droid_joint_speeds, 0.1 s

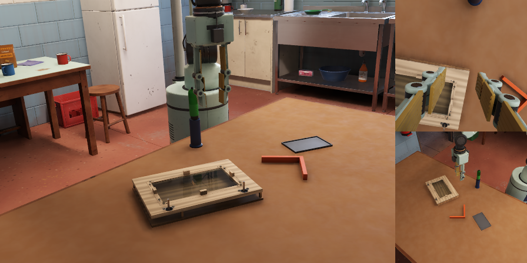R joints 105 23 108 0 47 -21, -148 -664 234, 0 -1 -100, 100 10 0, 55. Torso joints 5. Base. Camera -535 -1809 574, 26 90 -35, 95 -30 -5

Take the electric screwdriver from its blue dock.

[0.12, -0.35, 0.40, 0.03, -0.08, -0.08, 0.69, 0.000, 0.000, 0.000, 0.00]
